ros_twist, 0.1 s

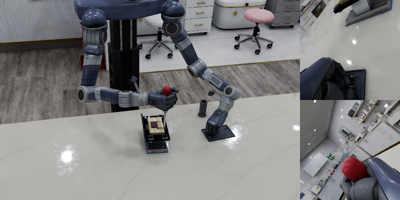R 504 50 320, -10 99 9, 99 10 8, 0, tips 35 61 104, 19 35 71, 5 36 68, -9 32 63, -22 31 61. L 479 274 -2, 1 -3 -100, -42 91 -4, 0, tips 18 -36 106, 18 -58 108, 6 -43 74, -10 -40 66, -21 -39 60. Base. Camera 1620 -558 1149, -76 32 -57, 38 93 2

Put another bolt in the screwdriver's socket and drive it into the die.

right_twist: {linear: {x: -0.003, y: -0.001, z: 0.002}, angular: {x: 0.00, y: 0.00, z: 0.00}}
right_gripper: {position: 0.000}
right_thumb: {thumb_x: 0.000, thumb_y: 0.000, thumb_z: 0.000}
right_index: {index_x: 0.000, index_y: 0.000, index_z: 0.000}
right_middle: {middle_x: 0.000, middle_y: 0.000, middle_z: 0.000}
right_ring: {ring_x: 0.000, ring_y: 0.000, ring_z: 0.000}
right_little: {little_x: 0.007, little_y: 0.009, little_z: -0.010}
left_twist: {linear: {x: 0.000, y: 0.000, z: 0.000}, angular: {x: 0.00, y: 0.00, z: 0.00}}
left_gripper: {position: 0.000}
left_thumb: {thumb_x: 0.010, thumb_y: -0.010, thumb_z: -0.001}
left_index: {index_x: 0.011, index_y: 0.012, index_z: -0.003}
left_middle: {middle_x: 0.000, middle_y: 0.000, middle_z: 0.000}
left_ring: {ring_x: 0.000, ring_y: 0.000, ring_z: 0.000}
left_little: {little_x: 0.000, little_y: 0.000, little_z: 0.000}
cmd_vel: {linear: {x: 0.000, y: 0.000}, angular: {z: 0.00}}
